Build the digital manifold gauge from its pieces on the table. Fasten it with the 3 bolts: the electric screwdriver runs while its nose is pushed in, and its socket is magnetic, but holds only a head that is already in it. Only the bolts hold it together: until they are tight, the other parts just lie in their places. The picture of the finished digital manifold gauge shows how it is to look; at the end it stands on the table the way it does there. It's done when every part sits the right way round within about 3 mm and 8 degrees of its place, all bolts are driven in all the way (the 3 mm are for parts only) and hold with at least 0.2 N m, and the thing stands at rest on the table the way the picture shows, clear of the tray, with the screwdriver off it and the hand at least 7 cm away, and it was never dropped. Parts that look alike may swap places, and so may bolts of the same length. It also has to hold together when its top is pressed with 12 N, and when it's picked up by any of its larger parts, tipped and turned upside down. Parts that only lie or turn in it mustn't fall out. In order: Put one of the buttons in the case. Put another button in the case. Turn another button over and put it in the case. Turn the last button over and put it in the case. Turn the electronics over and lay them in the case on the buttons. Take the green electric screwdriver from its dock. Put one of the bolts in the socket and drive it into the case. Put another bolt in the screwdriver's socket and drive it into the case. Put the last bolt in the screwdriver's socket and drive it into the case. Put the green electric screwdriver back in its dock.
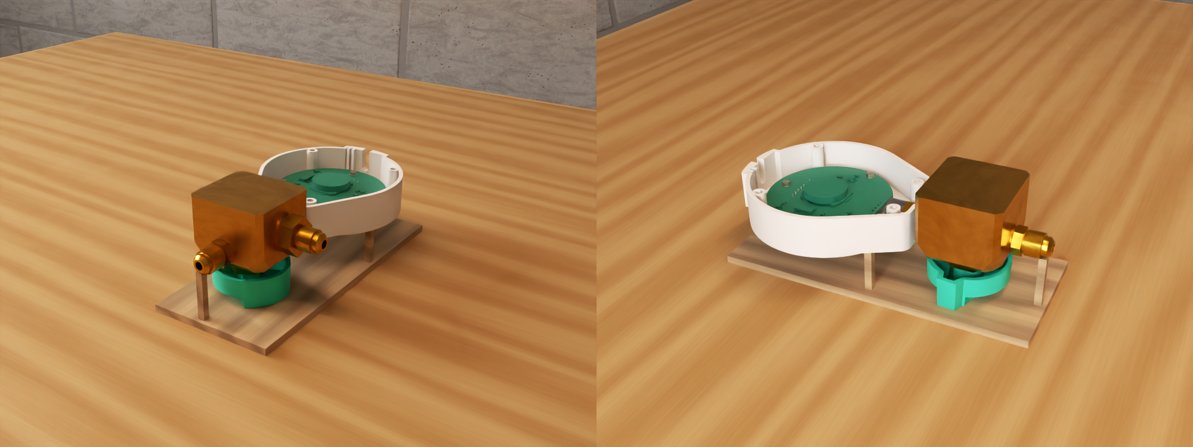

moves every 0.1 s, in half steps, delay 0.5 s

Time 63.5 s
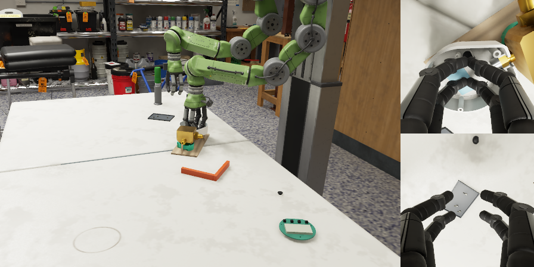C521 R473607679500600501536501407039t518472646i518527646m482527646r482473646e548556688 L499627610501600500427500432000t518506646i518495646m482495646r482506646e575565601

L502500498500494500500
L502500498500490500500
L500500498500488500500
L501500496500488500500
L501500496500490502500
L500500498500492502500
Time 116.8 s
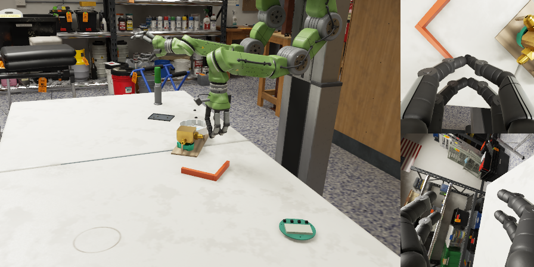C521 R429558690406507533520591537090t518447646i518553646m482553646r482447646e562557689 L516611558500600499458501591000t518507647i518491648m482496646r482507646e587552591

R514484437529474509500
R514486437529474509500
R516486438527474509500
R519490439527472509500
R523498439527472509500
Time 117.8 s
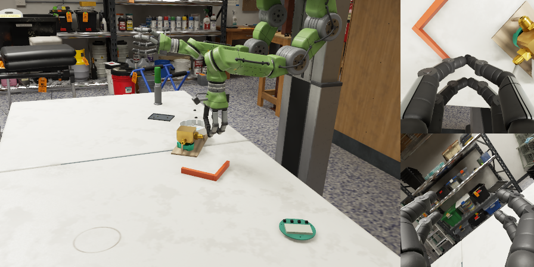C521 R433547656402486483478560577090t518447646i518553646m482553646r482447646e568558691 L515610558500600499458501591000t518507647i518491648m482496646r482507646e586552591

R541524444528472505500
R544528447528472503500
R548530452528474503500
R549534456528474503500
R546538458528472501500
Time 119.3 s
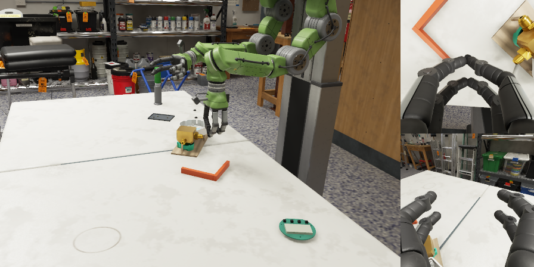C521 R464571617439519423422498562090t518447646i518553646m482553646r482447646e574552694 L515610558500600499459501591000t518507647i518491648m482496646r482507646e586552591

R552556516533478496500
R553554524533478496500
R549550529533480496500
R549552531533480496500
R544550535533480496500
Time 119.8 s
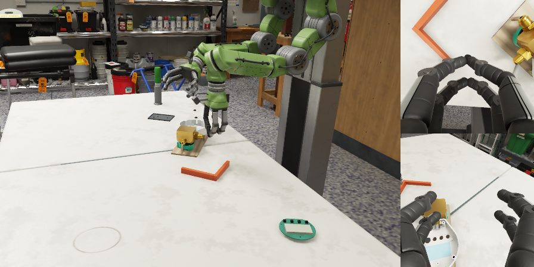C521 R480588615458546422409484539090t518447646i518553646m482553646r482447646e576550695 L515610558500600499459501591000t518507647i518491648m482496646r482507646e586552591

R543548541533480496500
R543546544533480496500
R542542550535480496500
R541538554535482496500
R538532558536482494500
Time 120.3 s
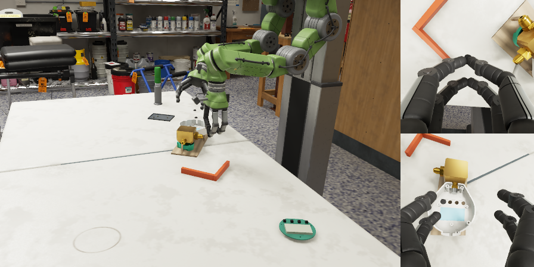C521 R494604621475570433403480516090t518447646i518553646m482553646r482447646e579548696 L515610558500600499459501591000t518507647i518491648m482496646r482507646e586552591

R537530562536482494500e507504505
R533528561535484496500 Le502498500
R533524563535484496500e507510507
R530516569536484494500 Le502494500
R529512573538484495500e507510507
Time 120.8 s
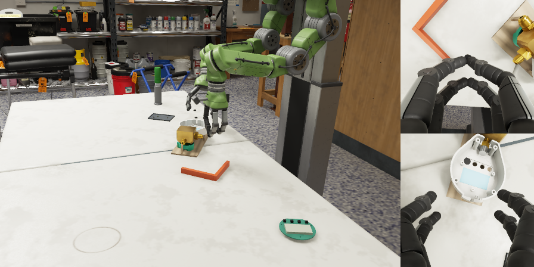C521 R505616635488588454402482492090t518447646i518553646m482553646r482447646e581546698 L515610558500600499459501591000t518507647i518491648m482496646r482507646e586552591

R525506572535484496500 Le502494500
R521506561529486495500e507512507
R510500532517492497500 Le502494500
hold
hold
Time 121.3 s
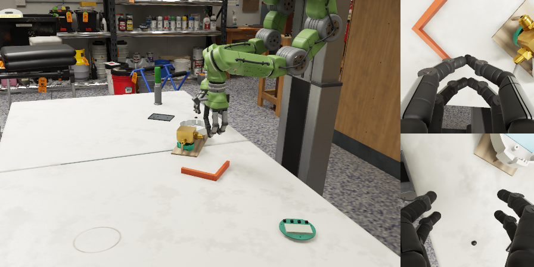C521 R514622653498599483404493473090t518447646i518553646m482553646r482447646e583547700 L515610558500600499459501591000t518507647i518491648m482496646r482507646e586552591

hold
hold
B500498500
B500490500
B500478500
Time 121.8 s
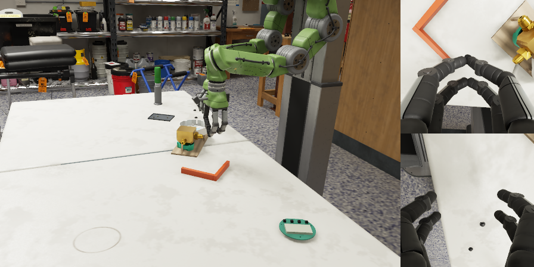C521 R518623663501600500406501465090t518447646i518553646m482553646r482447646e584547701 L515610558500600499459501591000t518507647i518491648m482496646r482507646e586551591

B500466500
B500456500
B500448499
B500443499
B500441499
B500441500
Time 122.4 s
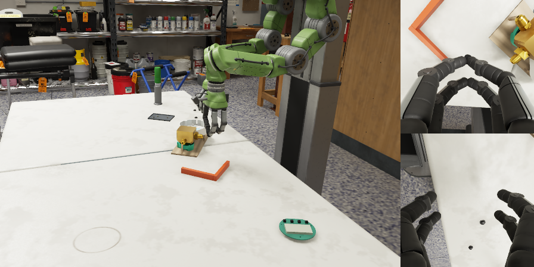C521 R517623666501600501406501465090t518447646i518553646m482553646r482447646e582547705 L514611561500600500459500591000t518507647i518491648m482496646r482507646e584551595

B500444500
B501450500
B501459500
B500469500
B500481500
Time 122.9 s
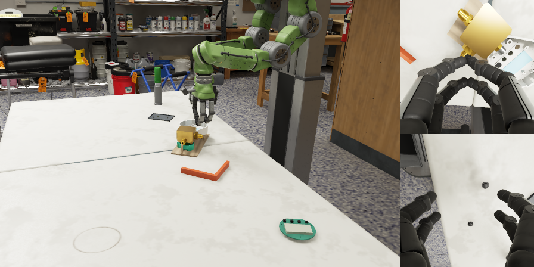C521 R506623693501600500406501465090t518447646i518553646m482553646r482447646e573547730 L504610589500600499459501591000t518507647i518491648m482496646r482507646e574551621

B500492500
hold
hold
L502500500
hold
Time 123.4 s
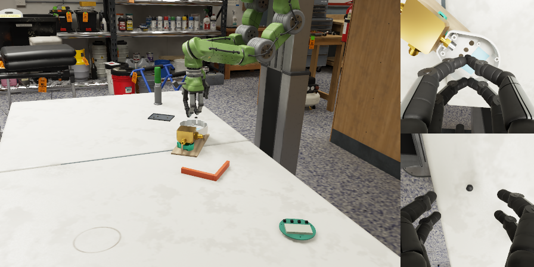C521 R497623716501600500406501465090t518447646i518553646m482553646r482447646e564547753 L494610612500600499459501591000t518507647i518491648m482496646r482507646e565551643

hold
hold
hold
hold
hold
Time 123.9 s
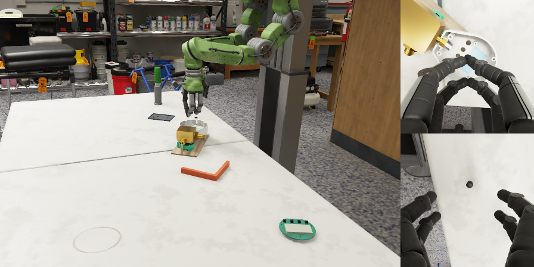C521 R497623717501600500406501465090t518447646i518553646m482553646r482447646e563547755 L495610612500600500459500591000t518507647i518491648m482496646r482507646e565551645

hold
hold
hold
hold
hold
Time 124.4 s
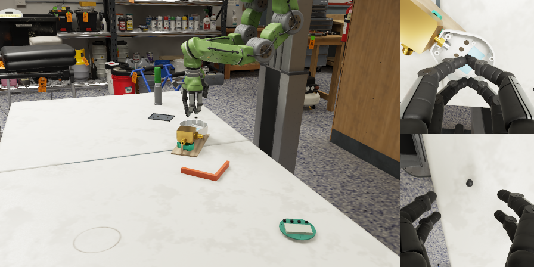C521 R497623718501600500406501465090t518447646i518553646m482553646r482447646e563547755 L494610613500600499459501591000t518507647i518491648m482496646r482507646e565551645

hold
hold
hold
hold
hold
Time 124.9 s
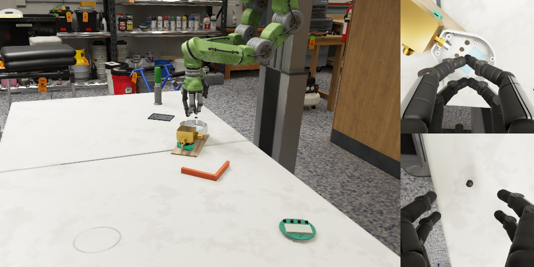C521 R497623717501600500406501465090t518447646i518553646m482553646r482447646e563547755 L494610613500600499459501591000t518507647i518491648m482496646r482507646e565551645

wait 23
L502502500
L502514500
L500528498
L502540498
L502540498
L502526500500498502500
hold
hold
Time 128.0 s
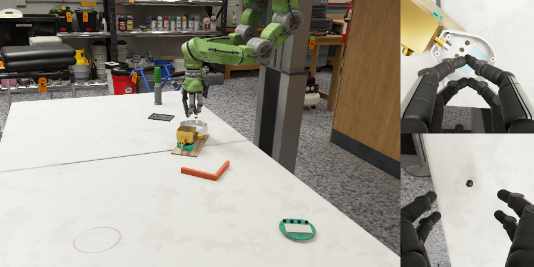C521 R497623717501600500406501465090t518447646i518553646m482553646r482447646e563547755 L494611613500600499459501591000t518507647i518491648m482496646r482507646e565552645

L502498500
hold
hold
hold
hold
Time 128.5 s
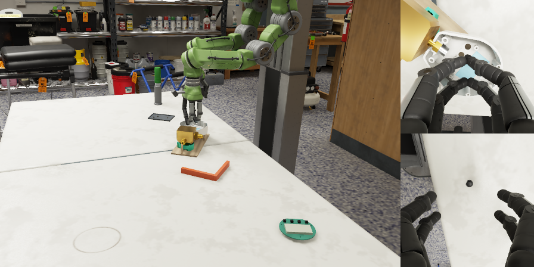C521 R497623717501600500406501465090t518447646i518553646m482553646r482447646e563547755 L494619613500600500459500591000t518507647i518491648m482496646r482507646e565554645

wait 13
L502504500
L502518502
L499532504
L500534502500502500500
L502528500i500518491m500513493
L502516500500500500500t500492496i500513494m500508496r500492497
Lt500499498i500505497m500500499r500499499
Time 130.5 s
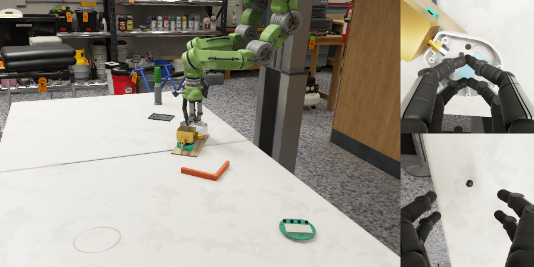C521 R497623717501600500406501465090t518447646i518553646m482553646r482447646e563547755 L494620613500600499459500591000t518507647i518491648m482496646r482507646e565554645

Lt500503499i500500499m500495501r500503501
hold
Lt500502500i500499500
Lt500503500i500497500m500497500r500502500
Lt500504500i500496500
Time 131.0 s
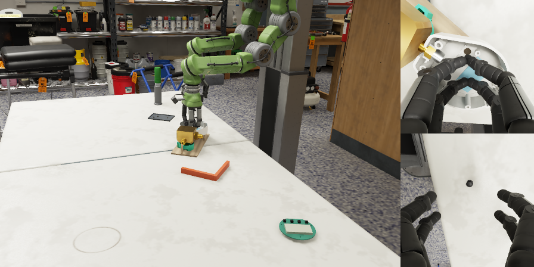C521 R497623717501600500406501465090t518447646i518553646m482553646r482447646e563547755 L494627613500600499459500591000t518507647i518491648m482495646r482507646e564556645

Lt500505501i500495500m500497500r500503500
Lt500504501
L502498500500500498500t500502500i500499500
L506498503501500496500t500499500
L509498506503500492500
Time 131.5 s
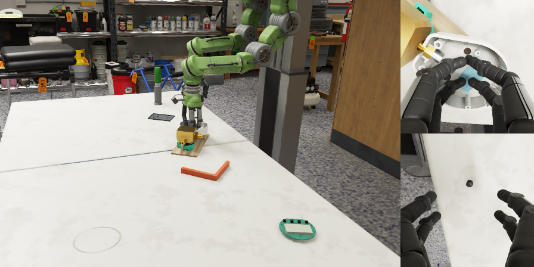C521 R497623717501600500406501465090t518447646i518553646m482553646r482447646e563547755 L494627613500600500459500591004t518510646i518491646m482490647r482510646e564556645

L513500506506500489500
L511498504506500489500t500497500i500503500m500504500r500496500
L509498504506500487500t500495500i500504500m500505500r500495500
L506498503506500489500t500495500i500504500m500505500r500495500
L504500501t500495500i500504500m500506500r500495500
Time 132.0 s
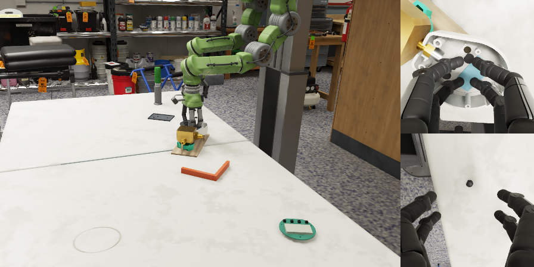C521 R497623717501600500406501465090t518447646i518553646m482553646r482447646e563547755 L495627613502600500459501591011t518513647i518487646m482488647r482512647e564556645

L502500500500500498500t500496500i500504500r500496500
Li500504500
Lt500498499i500504499m500505498r500495498
Lt500494497i500509496m500511495r500489495
L500502500t500490495i500515493m500517492r500484492
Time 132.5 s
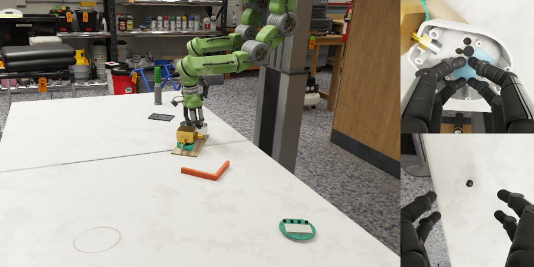C521 R497623717501600500406501465090t518447646i518553646m482553646r482447646e563547755 L497627614512599505459500591001t518508646i518491646m482492647r482508647e560554643

L498502498t500489495i500515492m500517491r500483491
L496500497i500515493r500483492
L494500497
L492500497
L494500497
L496500497
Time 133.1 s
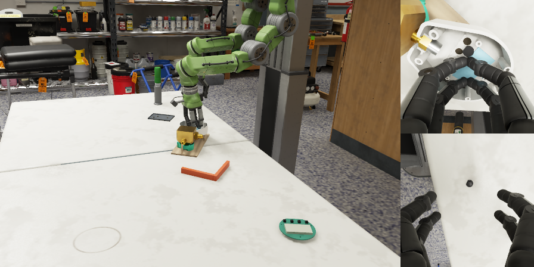C521 R497623717501600500406501465090t518447646i518553646m482553646r482447646e563547755 L497627614512599505459500591000t518505646i518493646m482495647r482506647e559554643

L498500498
L498500498
L496498499
L496498499
L496498499
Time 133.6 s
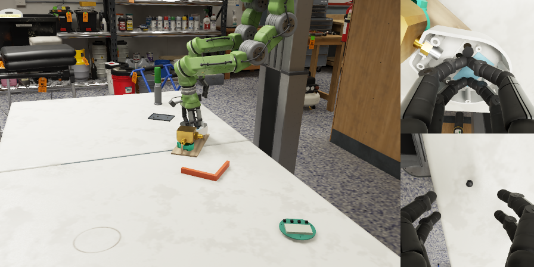C521 R497623717501600500406501465090t518447646i518553646m482553646r482447646e563547755 L495627613513599505459500591000t518504646i518493646m482495647r482506647e557554642

L498496500497500506500
L502492500494500513500
L502490500493506517500
L499492496493514517500
L495498495494518511500
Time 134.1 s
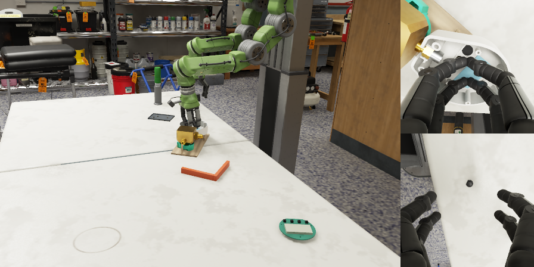C521 R497623717501600500406501465090t518447646i518553646m482553646r482447646e563547755 L494627613513599505459500591000t518504646i518494646m482495647r482506647e556553641

L495504495497518506500
L497504495500512502500
L500504498
L502504500
L502504500
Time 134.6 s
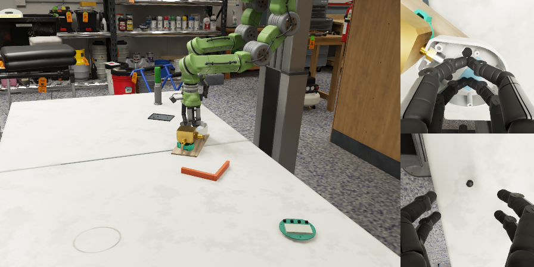C521 R497623717501600500406501465090t518447646i518553646m482553646r482447646e563547755 L493625612502600501464500593000t518504646i518494646m482495647r482506647e562555644

hold
L502502500
L502504500
L502504500
hold
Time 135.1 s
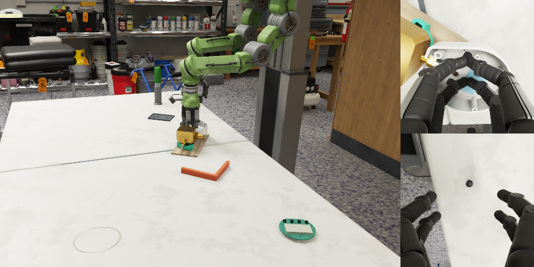C521 R497623717501600500406501465090t518447646i518553646m482553646r482447646e563547755 L493627611500600500472500596000t518504646i518494646m482495647r482506647e562555644

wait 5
L502496500
L504490501
L506480501m500516492
L508472501
L508468501
L508474503
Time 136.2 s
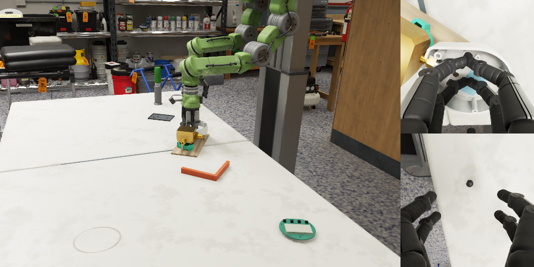C521 R497623717501600500406501465090t518447646i518553646m482553646r482447646e563547755 L493627611500600500472500596000t518504646i518493646m482495647r482506647e562555644

L502482500
hold
hold
hold
L502500502
